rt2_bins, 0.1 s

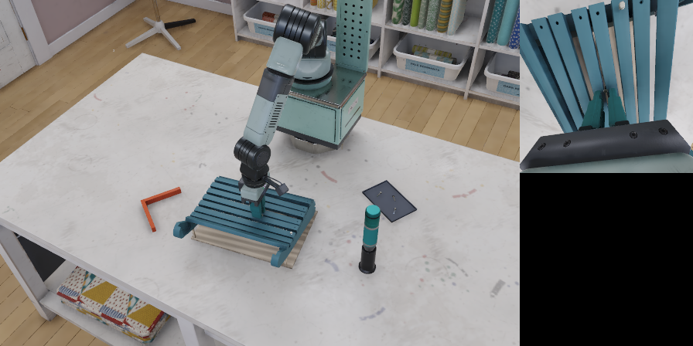R 482 58 107, 1 0 -100, 99 14 1, 13. Camera 1338 677 1272, -59 -41 -69, -51 85 -7

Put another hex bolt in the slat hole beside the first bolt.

0 128 126 128 128 128 128 219
